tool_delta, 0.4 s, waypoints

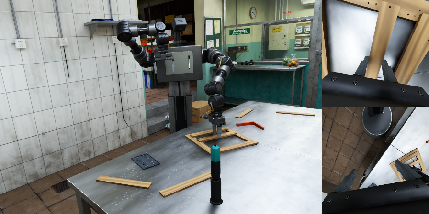R 12 177 1651, 0 100 0, 100 0 -2, 110. L 303 555 1375, 0 100 -1, -35 1 94, 38. Base. Camera 588, -2 25 97, 100 7 0

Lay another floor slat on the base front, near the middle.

R500500500 L500500500501501500515 B500500500
